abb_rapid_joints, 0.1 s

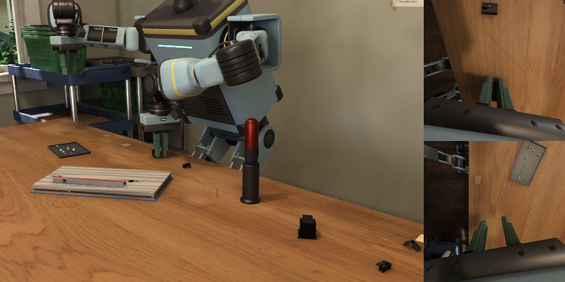R joints 123 66 -72 125 -76 106 -49, 401 -300 235, 0 1 -100, 94 34 0, 30. L joints 117 39 -108 131 -106 77 -14, 359 139 19, 2 0 -100, 95 -31 2, 11. Torso joints 361. Base. Camera 1190 1173 409, -69 -68 -26, -70 71 0
T_ROB_R: MoveAbsJ [123.3,65.7,-71.7,124.7,-76.2,106.1,-48.6], vmax, fine, tool0;
T_ROB_R: g_MoveTo 30.4;
T_ROB_L: MoveAbsJ [116.8,38.9,-107.9,130.7,-106.3,76.6,-13.7], vmax, fine, tool0;
T_ROB_L: g_MoveTo 10.9;
Set_torso [360.7];
Set_base [0.0,0.0,0.0];

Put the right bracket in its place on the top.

T_ROB_L: g_MoveTo 0.0;
